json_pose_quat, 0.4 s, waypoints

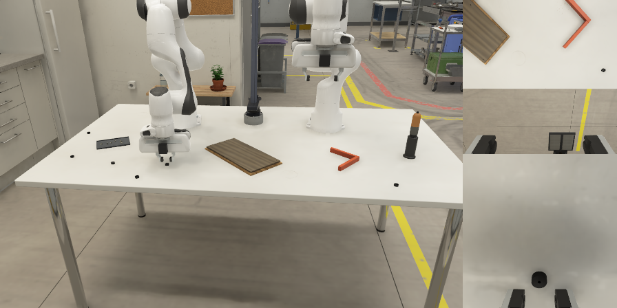R 528 -305 789, 0 0 -100, -12 99 0, 27. L 578 277 1136, 1 0 -100, 0 100 0, 80. Camera 1842 160 1439, -90 -14 -42, -14 99 -3
{"right": {"position": [0.528, -0.305, 0.789], "rotation": [0.001, 0.062, -0.998, 0.001], "gripper": 0.027}, "left": {"position": [0.578, 0.277, 1.136], "rotation": [0.003, 0.000, 1.000, -0.001], "gripper": 0.080}}

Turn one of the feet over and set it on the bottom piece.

{"right": {"position": [0.525, -0.306, 0.777], "rotation": [0.000, 0.062, -0.998, 0.001]}}
